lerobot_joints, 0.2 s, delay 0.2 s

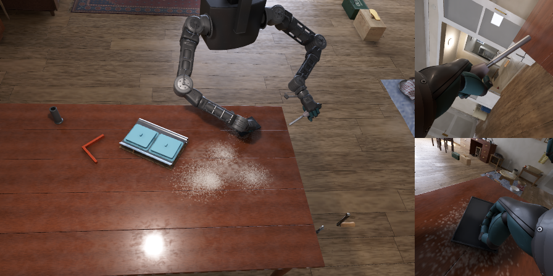R joints 57 30 -84 77 105 -61 -55, 454 -47 0, -28 -2 -96, -6 100 0, 0, tips 17 38 105, 19 51 107, 7 44 69, -10 40 61. L joints 42 56 -64 113 -13 -62 56, 613 278 164, 55 40 -74, -84 26 -48, 0, tips 36 -63 103, 20 -35 72, 6 -34 71, -9 -30 65. Torso joints 419. Base. Camera 1389 -764 1419, -53 27 -80, 35 93 8
{"right_j1.pos": 56.9, "right_j2.pos": 29.9, "right_j3.pos": -83.6, "right_j4.pos": 77.2, "right_j5.pos": 105.1, "right_j6.pos": -61.1, "right_j7.pos": -54.9, "right_grip.pos": 0, "right_thumb_x.pos": 17.4, "right_thumb_y.pos": 38.2, "right_thumb_z.pos": 105.3, "right_index_x.pos": 19.2, "right_index_y.pos": 51.4, "right_index_z.pos": 107.4, "right_middle_x.pos": 6.7, "right_middle_y.pos": 43.6, "right_middle_z.pos": 68.7, "right_ring_x.pos": -9.9, "right_ring_y.pos": 40.2, "right_ring_z.pos": 60.8, "left_j1.pos": 41.6, "left_j2.pos": 55.9, "left_j3.pos": -64.1, "left_j4.pos": 113.2, "left_j5.pos": -12.6, "left_j6.pos": -61.9, "left_j7.pos": 56.0, "left_grip.pos": 0, "left_thumb_x.pos": 35.8, "left_thumb_y.pos": -62.6, "left_thumb_z.pos": 103.0, "left_index_x.pos": 19.6, "left_index_y.pos": -34.8, "left_index_z.pos": 71.6, "left_middle_x.pos": 5.6, "left_middle_y.pos": -33.6, "left_middle_z.pos": 70.7, "left_ring_x.pos": -9.0, "left_ring_y.pos": -30.5, "left_ring_z.pos": 65.1, "t1.pos": 418.8, "forward.pos": 0.0, "left.pos": 0.0, "turn_left.pos": 0.0}

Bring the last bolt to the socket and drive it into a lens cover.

{"right_j1.pos": 58.0, "right_j2.pos": 31.1, "right_j3.pos": -83.0, "right_j4.pos": 79.8, "right_j5.pos": 104.9, "right_j6.pos": -61.9, "right_j7.pos": -52.9, "right_grip.pos": 0, "right_thumb_x.pos": 17.4, "right_thumb_y.pos": 41.3, "right_thumb_z.pos": 105.3, "right_index_x.pos": 19.2, "right_index_y.pos": 49.4, "right_index_z.pos": 106.2, "right_middle_x.pos": 6.7, "right_middle_y.pos": 43.6, "right_middle_z.pos": 66.7, "right_ring_x.pos": -9.9, "right_ring_y.pos": 40.6, "right_ring_z.pos": 59.7, "left_j1.pos": 41.6, "left_j2.pos": 55.9, "left_j3.pos": -64.1, "left_j4.pos": 113.3, "left_j5.pos": -12.2, "left_j6.pos": -61.9, "left_j7.pos": 55.9, "left_grip.pos": 0, "left_thumb_x.pos": 34.1, "left_thumb_y.pos": -65.2, "left_thumb_z.pos": 101.6, "left_index_x.pos": 20.9, "left_index_y.pos": -43.8, "left_index_z.pos": 57.1, "left_middle_x.pos": 5.5, "left_middle_y.pos": -44.6, "left_middle_z.pos": 60.5, "left_ring_x.pos": -9.8, "left_ring_y.pos": -40.4, "left_ring_z.pos": 53.0, "t1.pos": 418.9, "forward.pos": 0.0, "left.pos": 0.0, "turn_left.pos": 0.0}
